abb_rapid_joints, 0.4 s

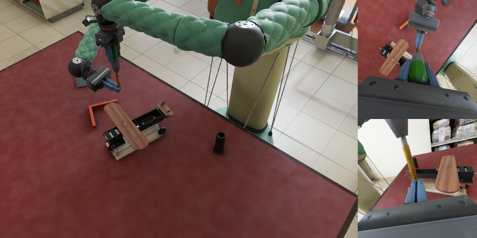R joints 34 57 -47 98 -37 70 -91, 680 -254 157, -20 96 -17, 98 21 0, 3. L joints 99 6 -95 94 -82 85 10, 675 -242 329, 1 0 -100, -98 -21 -1, 33. Torso joints 707. Camera 1254 583 1057, -51 -44 -74, -65 76 0
T_ROB_R: MoveAbsJ [34.4,56.9,-47.4,98.3,-37.2,70.3,-90.8], vmax, fine, tool0;
T_ROB_R: g_MoveTo 2.7;
T_ROB_L: MoveAbsJ [99.4,5.7,-95.2,94.2,-81.7,84.7,9.8], vmax, fine, tool0;
T_ROB_L: g_MoveTo 33.4;
Set_torso [706.8];

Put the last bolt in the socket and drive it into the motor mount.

T_ROB_R: MoveAbsJ [34.3,57.0,-47.3,98.7,-37.2,70.0,-90.7], vmax, fine, tool0;
T_ROB_R: g_MoveTo 0.0;
T_ROB_L: MoveAbsJ [99.4,5.7,-95.2,94.2,-81.6,84.8,9.8], vmax, fine, tool0;
T_ROB_L: g_MoveTo 20.1;
